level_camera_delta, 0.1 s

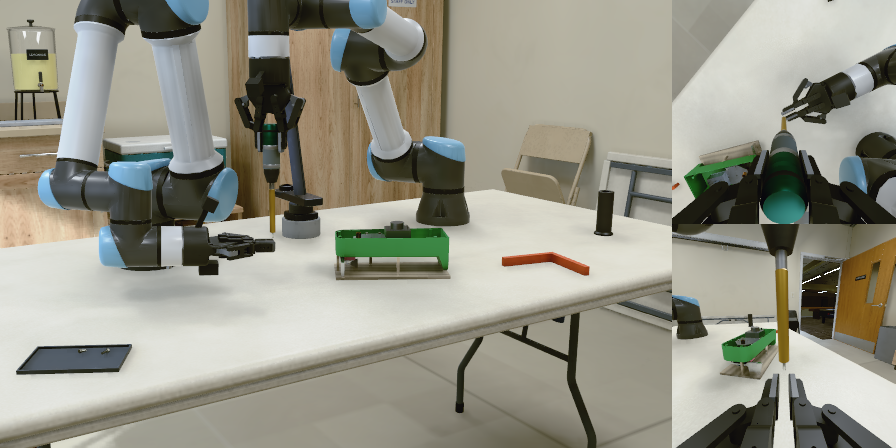R -145 353 1415, 97 5 22, 22 0 -97, 10. L -123 149 1424, 0 100 -1, -97 0 24, 33. Camera 452, 0 21 98, 100 0 0

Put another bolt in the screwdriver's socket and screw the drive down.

L500496500500500500491
